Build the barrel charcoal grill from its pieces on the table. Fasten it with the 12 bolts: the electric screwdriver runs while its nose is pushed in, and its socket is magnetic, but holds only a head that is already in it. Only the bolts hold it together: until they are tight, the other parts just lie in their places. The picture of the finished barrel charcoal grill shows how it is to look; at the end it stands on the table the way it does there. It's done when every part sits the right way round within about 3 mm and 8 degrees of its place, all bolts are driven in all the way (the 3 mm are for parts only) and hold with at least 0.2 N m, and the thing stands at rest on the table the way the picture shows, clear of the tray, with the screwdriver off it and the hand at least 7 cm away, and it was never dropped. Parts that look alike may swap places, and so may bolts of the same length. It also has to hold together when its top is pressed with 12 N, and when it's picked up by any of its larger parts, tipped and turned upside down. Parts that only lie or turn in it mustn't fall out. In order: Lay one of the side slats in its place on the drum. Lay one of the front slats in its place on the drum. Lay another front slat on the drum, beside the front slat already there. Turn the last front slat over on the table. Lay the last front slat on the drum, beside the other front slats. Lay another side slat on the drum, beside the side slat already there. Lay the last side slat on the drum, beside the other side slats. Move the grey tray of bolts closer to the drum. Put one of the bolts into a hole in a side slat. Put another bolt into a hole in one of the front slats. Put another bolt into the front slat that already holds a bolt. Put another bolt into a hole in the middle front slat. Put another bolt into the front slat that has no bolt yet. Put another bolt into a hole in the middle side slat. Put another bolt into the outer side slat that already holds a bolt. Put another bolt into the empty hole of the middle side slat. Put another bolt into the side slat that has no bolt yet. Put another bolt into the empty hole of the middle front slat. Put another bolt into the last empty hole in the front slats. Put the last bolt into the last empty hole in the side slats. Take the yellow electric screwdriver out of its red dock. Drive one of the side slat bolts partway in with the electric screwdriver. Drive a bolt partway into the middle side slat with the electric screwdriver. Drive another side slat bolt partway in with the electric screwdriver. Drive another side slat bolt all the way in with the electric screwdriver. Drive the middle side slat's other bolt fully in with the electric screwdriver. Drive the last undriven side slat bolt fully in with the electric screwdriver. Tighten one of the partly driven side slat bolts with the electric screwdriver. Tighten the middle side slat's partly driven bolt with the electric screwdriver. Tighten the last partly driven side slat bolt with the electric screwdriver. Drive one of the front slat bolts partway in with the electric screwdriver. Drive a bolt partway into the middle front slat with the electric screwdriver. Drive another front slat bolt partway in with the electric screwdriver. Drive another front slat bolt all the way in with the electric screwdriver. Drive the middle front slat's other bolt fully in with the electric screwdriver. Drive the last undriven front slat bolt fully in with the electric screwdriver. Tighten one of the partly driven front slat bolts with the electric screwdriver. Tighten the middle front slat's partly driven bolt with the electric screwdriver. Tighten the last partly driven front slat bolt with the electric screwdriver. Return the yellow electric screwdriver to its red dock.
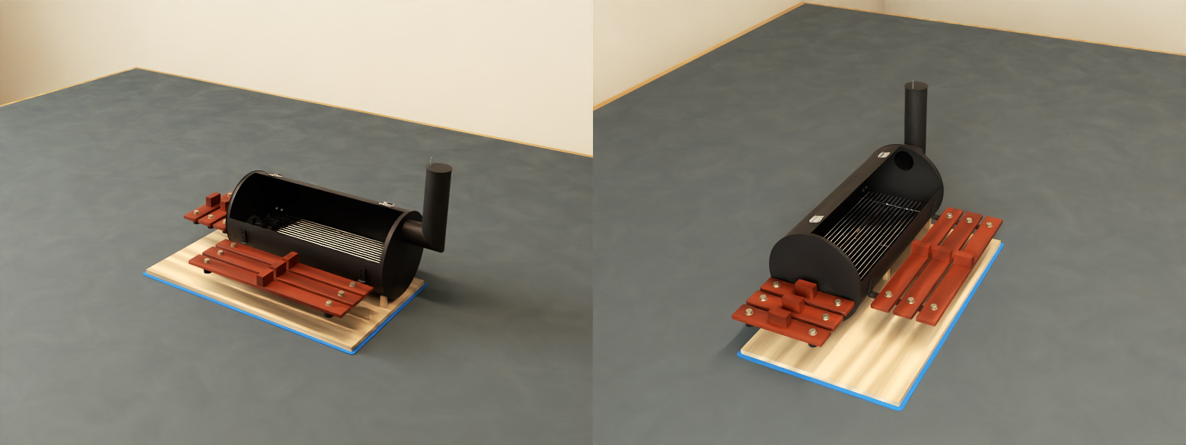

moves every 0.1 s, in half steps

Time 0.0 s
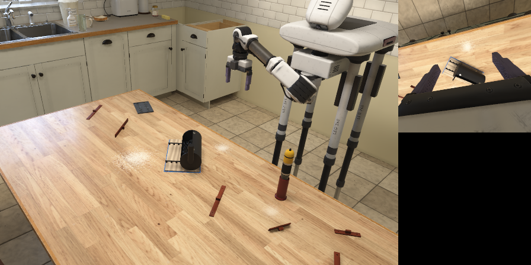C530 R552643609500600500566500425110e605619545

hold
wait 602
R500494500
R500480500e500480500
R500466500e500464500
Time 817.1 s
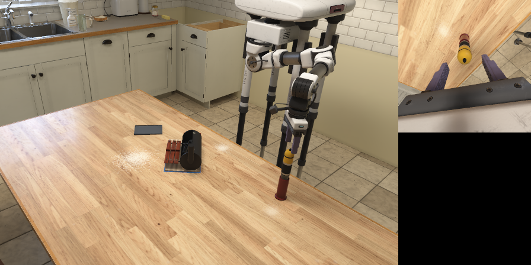C530 R594663509500600500497500600070e637600589

R500568502
R500574500498500500486
R500572500
R502560500500500500482
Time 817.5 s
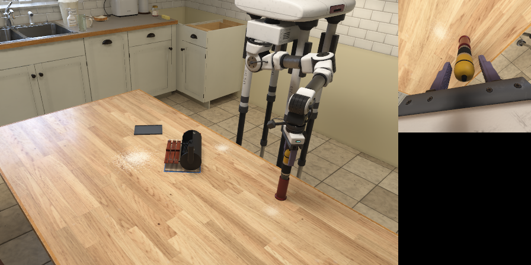C530 R594679509500600500497500600052e638607587

R502542500
R502524500
hold
hold
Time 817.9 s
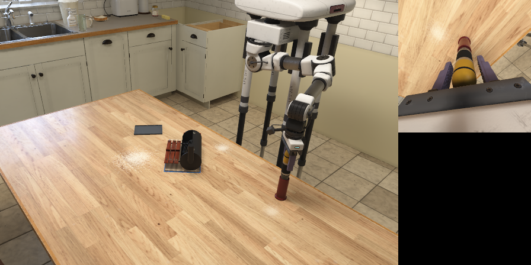C530 R594683509500600500497500600052e638610587

R500500500500500500460
R500500500500500500460
R500500500500500500462
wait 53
R500498500
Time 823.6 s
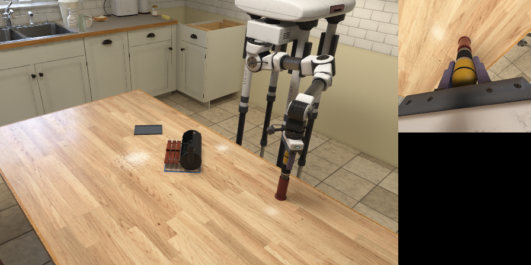C530 R594683509500600500497500600036e639610587

R500486500
R500470500
R500446500
R500426500
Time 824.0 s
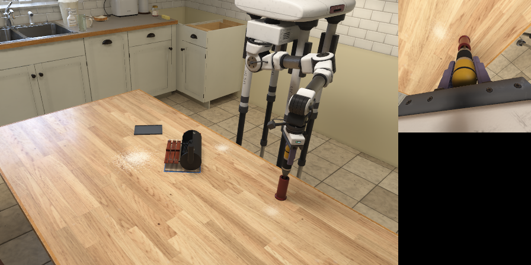C530 R594676509500600500497500600036e638607587

R500408500
R498396502
R491398507500506500500
R478410517500514500500
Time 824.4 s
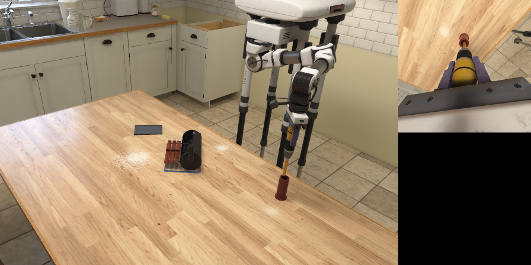C530 R594657510500600500499500600036e637598589

R451438537500526500500
R427466555500534500500
R416484564500534500500e502510498
R414490565500532500500
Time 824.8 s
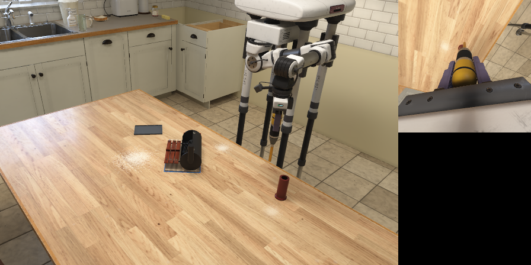C530 R578648522500600499523501597036e636594591

R414492565500532500500
R412492565500532500500
R411496567502530500500
R410498565502528500500
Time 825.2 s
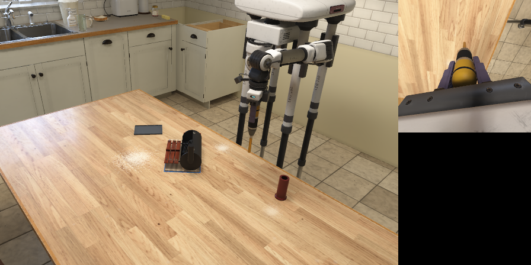C530 R559647535501600500545500589036e633594588

R412498565500528502500
R415496567500528502500
R415496567500528500500
R413498567500528500500e453516464
